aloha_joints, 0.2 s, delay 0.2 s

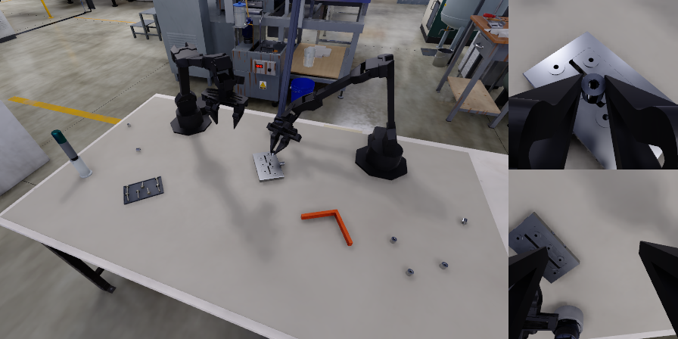R joints 53 23 52 -2 107 56, 337 -111 258, 1 -4 -100, -6 -100 4, 66. L joints 88 20 109 -67 55 116, 226 35 77, 76 -22 -61, -27 -96 1, 15. Camera 967 231 738, -66 -25 -71, -34 94 -2
[1.544, 0.344, 1.906, -1.165, 0.965, 2.023, 0.23, 0.929, 0.394, 0.908, -0.034, 1.869, 0.974, 1.00]

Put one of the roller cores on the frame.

[1.434, 0.414, 1.851, -1.215, 0.888, 2.007, 0.16, 0.929, 0.394, 0.908, -0.034, 1.869, 0.974, 1.00]
